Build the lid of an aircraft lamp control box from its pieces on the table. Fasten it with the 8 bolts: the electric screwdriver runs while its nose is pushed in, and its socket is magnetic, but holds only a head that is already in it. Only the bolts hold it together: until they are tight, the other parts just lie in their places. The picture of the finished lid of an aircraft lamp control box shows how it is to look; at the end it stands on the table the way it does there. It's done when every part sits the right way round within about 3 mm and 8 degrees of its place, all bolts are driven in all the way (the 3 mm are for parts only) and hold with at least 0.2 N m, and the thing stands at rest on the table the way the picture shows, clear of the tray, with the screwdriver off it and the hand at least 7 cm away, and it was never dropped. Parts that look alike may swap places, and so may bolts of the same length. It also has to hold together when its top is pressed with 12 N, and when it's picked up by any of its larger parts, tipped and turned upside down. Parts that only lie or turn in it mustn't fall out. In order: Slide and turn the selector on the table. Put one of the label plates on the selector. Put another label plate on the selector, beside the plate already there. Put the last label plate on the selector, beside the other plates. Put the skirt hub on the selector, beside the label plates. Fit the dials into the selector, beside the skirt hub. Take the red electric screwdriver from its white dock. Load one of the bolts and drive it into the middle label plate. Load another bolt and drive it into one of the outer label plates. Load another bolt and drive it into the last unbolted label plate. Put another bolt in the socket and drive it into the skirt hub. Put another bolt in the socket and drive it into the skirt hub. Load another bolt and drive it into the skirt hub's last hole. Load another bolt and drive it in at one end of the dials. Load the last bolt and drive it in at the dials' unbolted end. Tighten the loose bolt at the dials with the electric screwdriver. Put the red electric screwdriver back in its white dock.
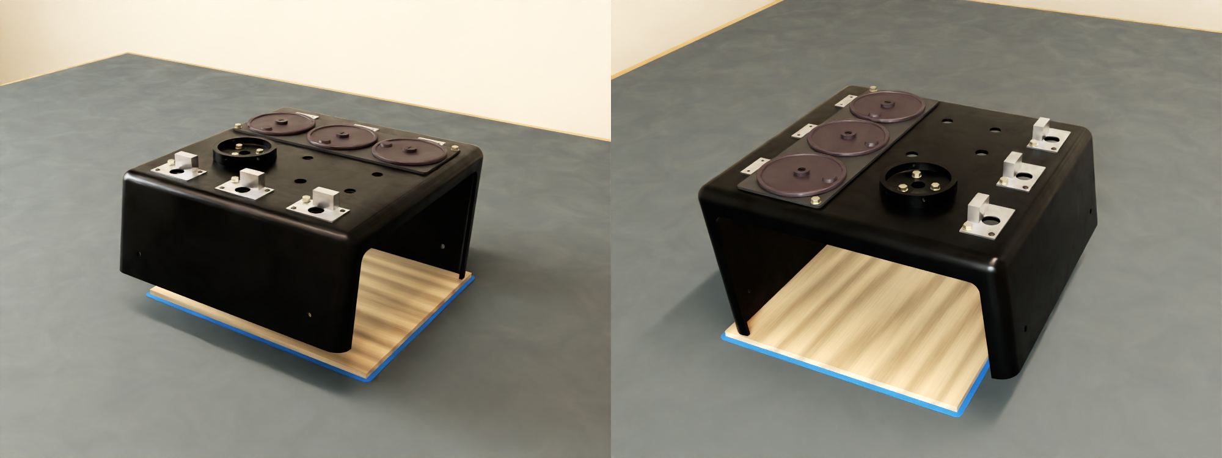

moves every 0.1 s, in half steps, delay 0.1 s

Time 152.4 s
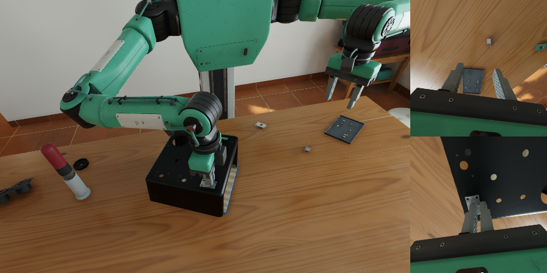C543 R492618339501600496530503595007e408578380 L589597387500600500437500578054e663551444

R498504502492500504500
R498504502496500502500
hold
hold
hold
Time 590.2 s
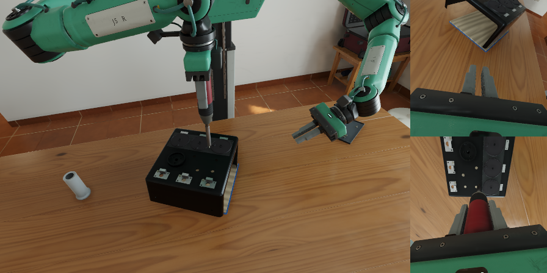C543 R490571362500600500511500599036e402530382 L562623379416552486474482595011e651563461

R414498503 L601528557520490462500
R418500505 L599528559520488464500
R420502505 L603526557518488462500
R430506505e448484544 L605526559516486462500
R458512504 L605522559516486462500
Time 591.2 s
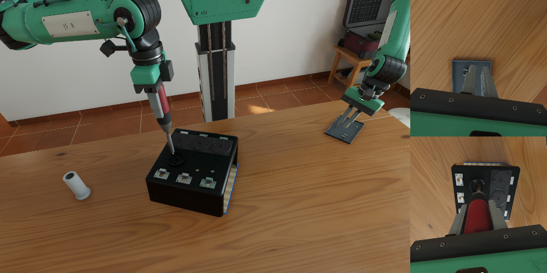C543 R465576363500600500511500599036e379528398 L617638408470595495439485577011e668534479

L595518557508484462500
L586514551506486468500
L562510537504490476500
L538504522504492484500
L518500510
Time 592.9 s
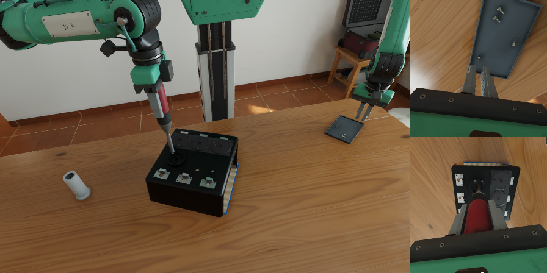C543 R465576363500600500511500599036e379528398 L639642421499600500426499567011e670528486

hold
hold
hold
hold
hold
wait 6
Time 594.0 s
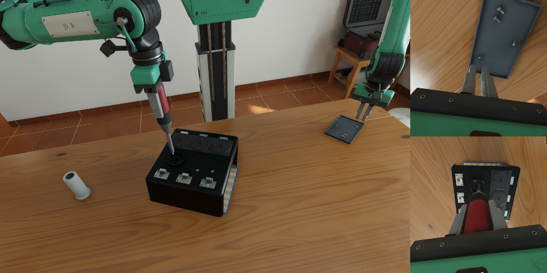C543 R465576363500600500511500599036e379528398 L639642421499600500426499567011e670528486

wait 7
L498498502500500500503
L498502502
L500508502498500500497
L500516502
L500524500500500498500
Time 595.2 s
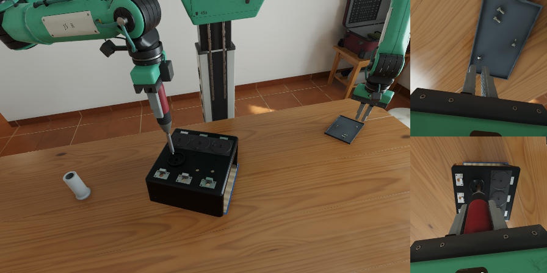C543 R465576363500600500511500599036e379528398 L639643421499600500426500567008e670528486

L498528500
L498526500e496516484
L500518502
L500510502
L498506502
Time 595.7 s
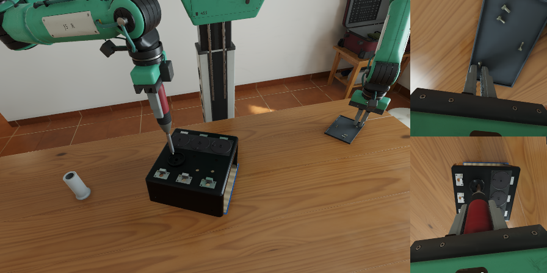C543 R465576363500600500511500599036e379528398 L639650421500600500426500567008e669532483

L498504502
hold
hold
hold
L500500502500498500492
hold
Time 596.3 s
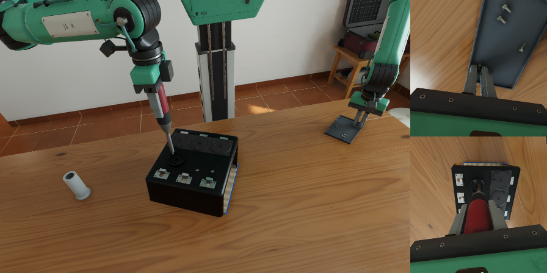C543 R465576363500600500511500599036e379528398 L639651421500600500426500567008e668533483

hold
hold
hold
hold
hold
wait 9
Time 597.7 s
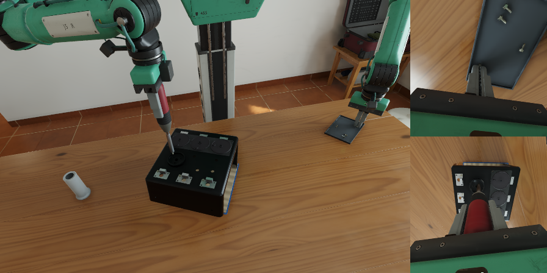C543 R465576363500600500511500599036e379528398 L639651421500600500426500567002e668533483

hold
hold
hold
hold
hold
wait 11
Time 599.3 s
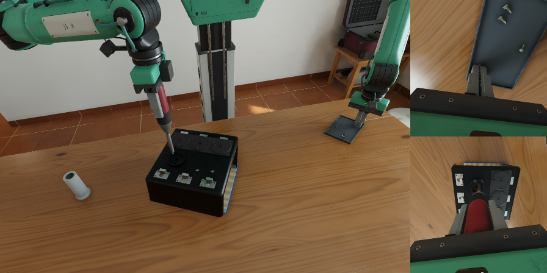C543 R465576363500600500511500599036e379528398 L639651421500600500426500567002e668533483

hold
hold
hold
hold
hold
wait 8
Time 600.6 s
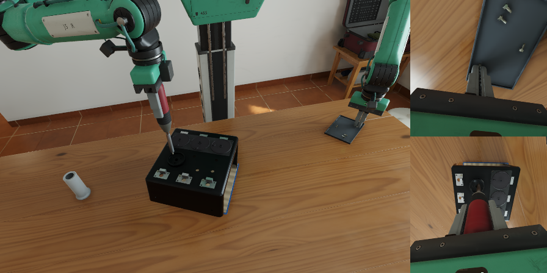C543 R465576363500600500511500599036e379528398 L639651421500600500426500567002e668533483

hold
hold
hold
hold
hold
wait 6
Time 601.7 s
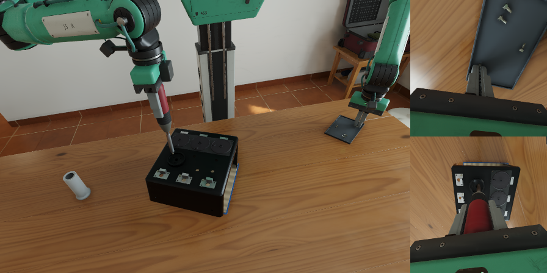C543 R465576363500600500511500599036e379528398 L639651421500600500426500567002e668533483

hold
hold
hold
hold
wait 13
R498500502
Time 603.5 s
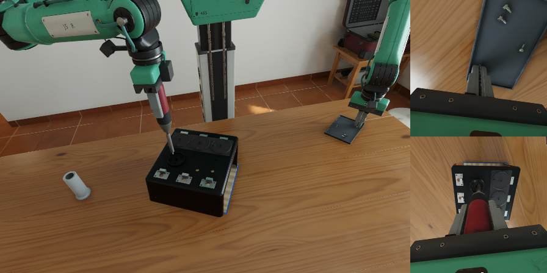C543 R465576363500600500511500599036e379528398 L639651421500600500426500567002e668533483

R498504502
R500508502
R500508502
R500508504
R498506504
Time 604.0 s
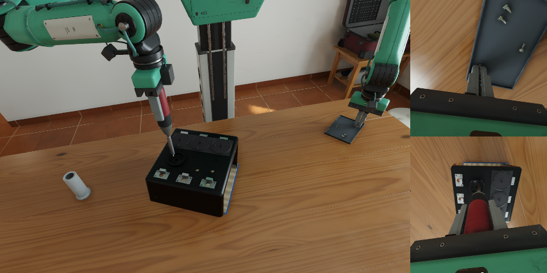C543 R465578362500600500511500599036e379529398 L639651421500600500426500567002e668533483

R498504504
R500504502
R500504502
R500504502
R500502502
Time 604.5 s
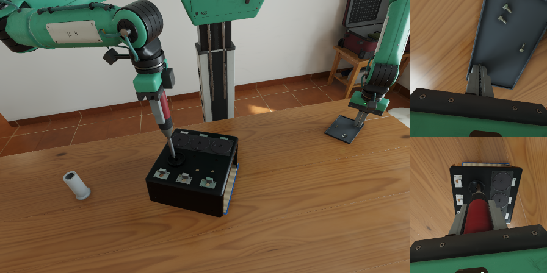C543 R465580363500600500511500599036e379530399 L639651421500600500426500567002e668533483

R500500502
R500500502
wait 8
R498502502
R498504502
R498504502
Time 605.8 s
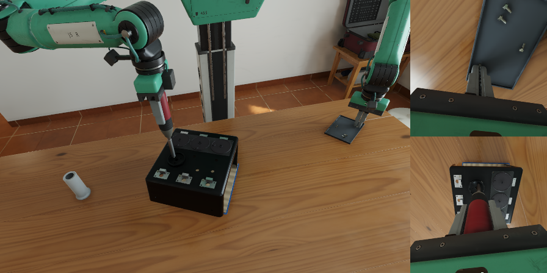C543 R465581363500600500511500599036e379530399 L639651421500600500426500567002e668533483

R500506502
hold
R498506502
R498506502
hold
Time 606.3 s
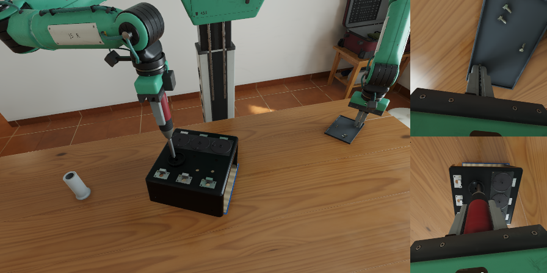C543 R465582363500600500510500599036e379530399 L639651421500600500426500567002e668533483

R498506502
hold
R500506502
hold
hold
